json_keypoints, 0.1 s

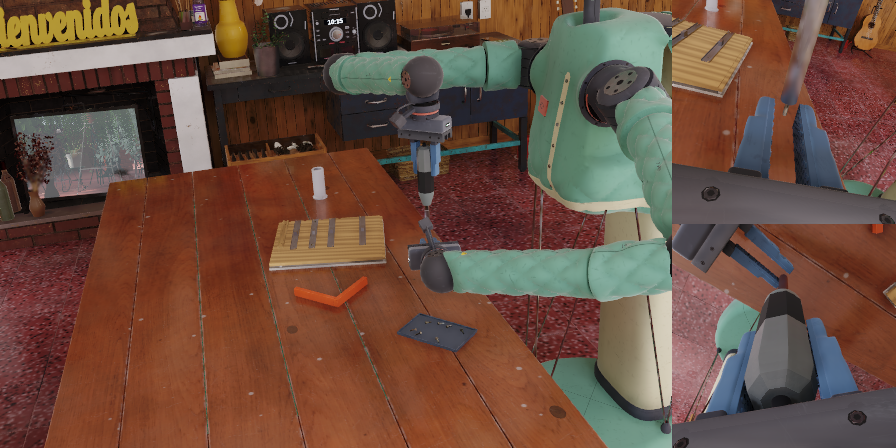R 538 181 1086, 0 0 -100, 71 -71 0, 34. L 542 193 908, -17 -97 -15, -99 17 0, 16. Camera 1000 1741 1659, -14 -91 -39, -98 19 -8
{"right": {"points": [538.8, 181.1, 1206.4, 519.6, 200.3, 1086.5, 557.4, 162.3, 1086.4]}, "left": {"points": [562.9, 310.2, 925.5, 524.8, 196.4, 907.8, 560.1, 190.2, 907.8]}}

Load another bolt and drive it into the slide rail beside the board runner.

{"right": {"points": [539.1, 181.0, 1209.9, 531.9, 188.3, 1089.9, 546.0, 174.1, 1089.9]}, "left": {"points": [562.5, 314.1, 926.1, 524.4, 200.2, 908.3, 559.7, 194.1, 908.4]}}
